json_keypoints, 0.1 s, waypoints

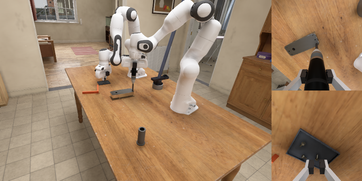R 424 -300 40, 0 0 -100, -85 -53 0, 11. L 301 48 223, 1 0 -100, -89 46 -1, 37. Camera 879 1028 630, -47 -76 -45, -87 50 6
{"right": {"points": [424.0, -300.6, 160.2, 437.4, -292.0, 40.3, 411.0, -308.5, 40.2]}, "left": {"points": [300.3, 48.0, 343.3, 275.8, 61.2, 223.2, 326.5, 35.1, 223.5]}}

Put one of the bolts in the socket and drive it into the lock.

{"right": {"points": [424.2, -301.4, 160.9, 437.2, -292.2, 41.0, 410.7, -308.7, 40.9]}, "left": {"points": [299.9, 49.0, 340.5, 279.8, 59.6, 220.3, 321.7, 38.0, 220.6]}}
